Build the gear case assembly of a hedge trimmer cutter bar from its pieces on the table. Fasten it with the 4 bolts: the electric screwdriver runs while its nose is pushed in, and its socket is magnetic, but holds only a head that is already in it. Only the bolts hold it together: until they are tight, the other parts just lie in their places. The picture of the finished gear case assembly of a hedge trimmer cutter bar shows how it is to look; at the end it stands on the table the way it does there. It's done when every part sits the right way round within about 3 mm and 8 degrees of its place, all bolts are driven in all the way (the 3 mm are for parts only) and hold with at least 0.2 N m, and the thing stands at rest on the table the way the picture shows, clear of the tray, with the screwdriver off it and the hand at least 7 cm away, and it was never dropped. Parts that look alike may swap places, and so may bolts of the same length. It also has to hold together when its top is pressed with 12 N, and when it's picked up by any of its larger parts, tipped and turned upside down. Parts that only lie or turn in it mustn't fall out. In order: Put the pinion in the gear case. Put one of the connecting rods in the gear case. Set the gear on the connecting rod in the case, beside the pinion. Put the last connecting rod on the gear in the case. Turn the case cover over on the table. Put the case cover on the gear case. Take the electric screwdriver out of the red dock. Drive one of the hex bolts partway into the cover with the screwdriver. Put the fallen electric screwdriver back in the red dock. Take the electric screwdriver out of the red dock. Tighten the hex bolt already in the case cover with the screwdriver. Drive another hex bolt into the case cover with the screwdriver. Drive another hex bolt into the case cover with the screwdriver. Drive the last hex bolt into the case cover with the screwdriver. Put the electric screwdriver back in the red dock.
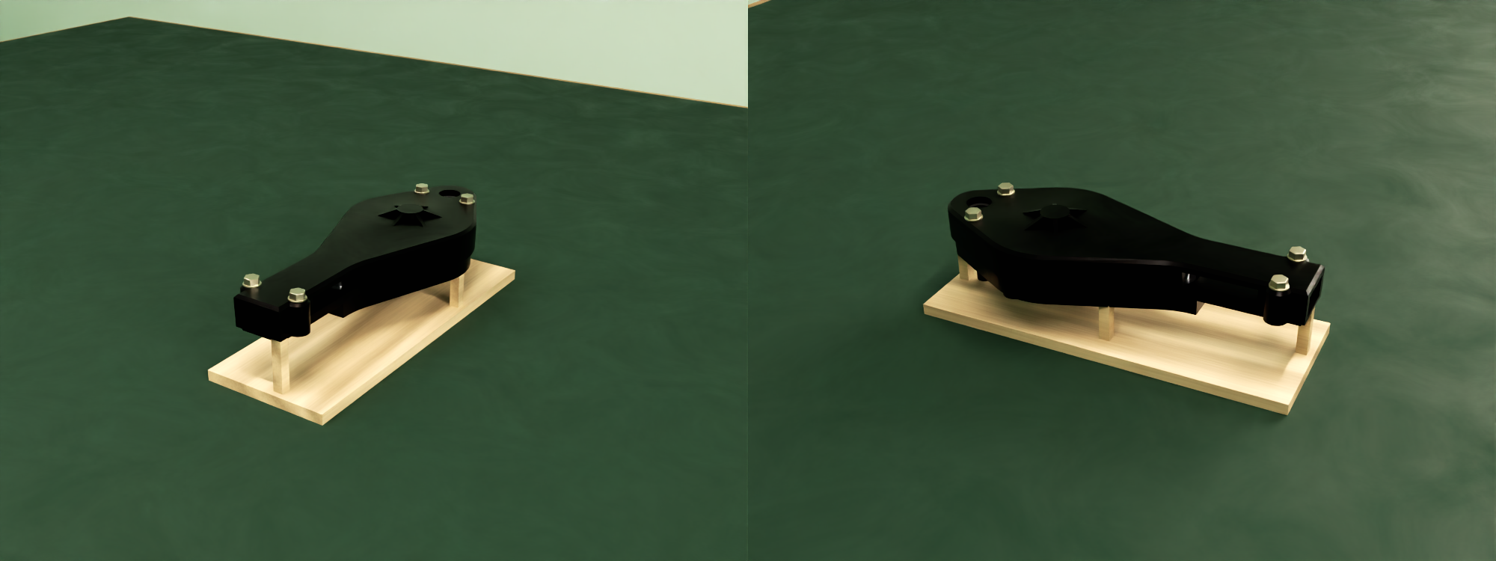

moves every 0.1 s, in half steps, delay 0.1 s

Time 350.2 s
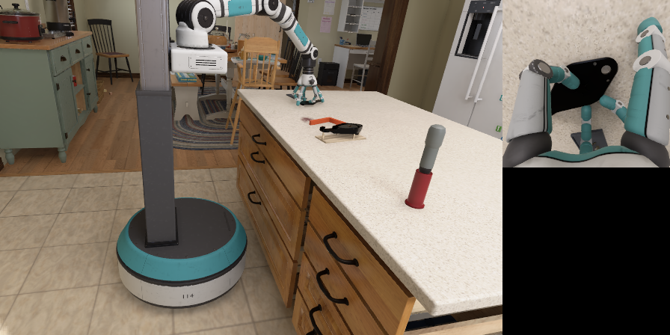C524 R580603699504600491435510575044t500470632i601467639m518525633r482525632l399467638e513487646

R500494498
R498496498
Rr499498500
Rt500504498
hold
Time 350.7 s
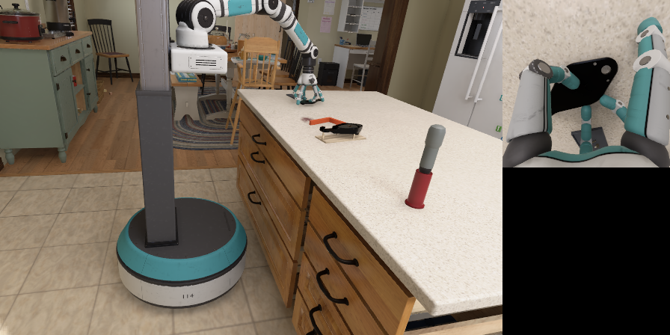C524 R580602699504600491435510575045t500471632i601467639m518525633r482525633l399467638e513487646

hold
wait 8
R498488498
R498476498
R498458496
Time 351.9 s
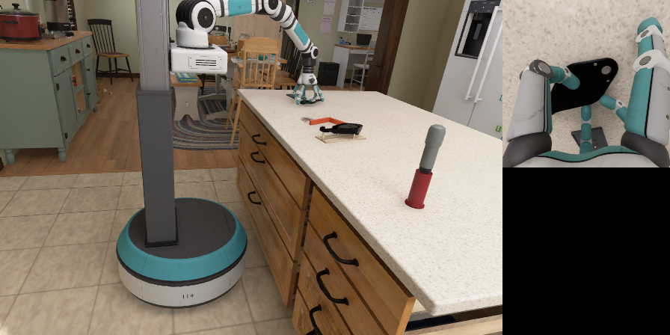C524 R580601700504600491435510575045t500471632i601467639m518525633r482525633l399467638e512485646

R497442490500504500500
R508442462504526498500t500504497
R518456427506552496500i499501501m500497499r500497499l501500501
R519474405506568496500i498501501l503501502
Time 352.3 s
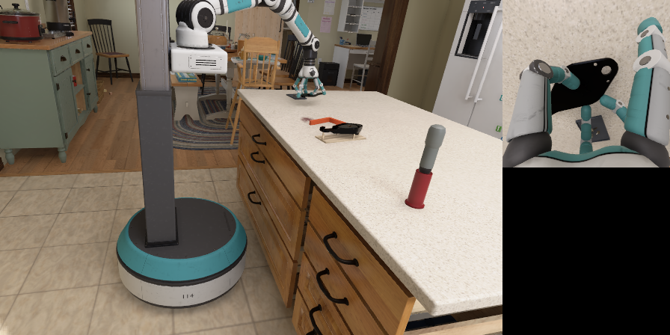C524 R581591694505600492446509584045t500471632i601467639m518525633r482525633l398467638e512473640

R516488399506574496500i497501502l504501503
R514498395506576496500i497501502
R514500395506576496500l503501502
R516496395506576498500i498501501
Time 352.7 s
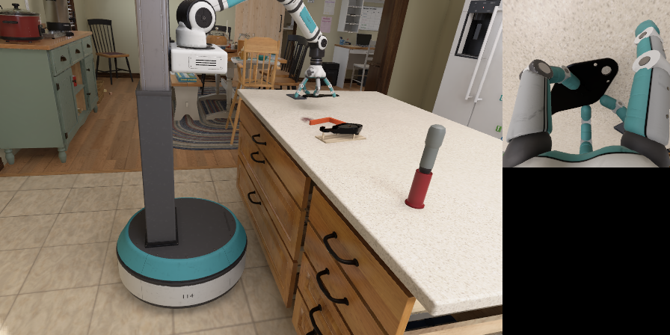C524 R585589672504600495500505600045t500471631i598468640m518525633r482525633l402468640e515464629

R516490397506576498500
R514490397506576498500
R512490399506576500500
R516490397506576500500
